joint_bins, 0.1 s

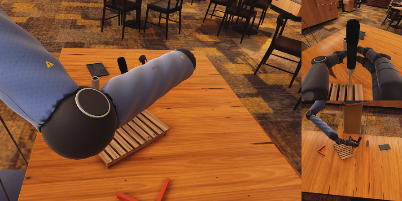R joints 43 51 -57 92 -64 31 110, 679 -172 177, -17 87 -47, 98 19 0, 23, tips 0 -23 176, 15 22 178, -15 23 177. Torso joints 857. Base. Camera 274 -962 708, 46 67 -58, 86 -50 10

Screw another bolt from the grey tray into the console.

128 128 128 128 128 128 128 14 128 128 128 128 128 128 128 128 128 128 128 128 128
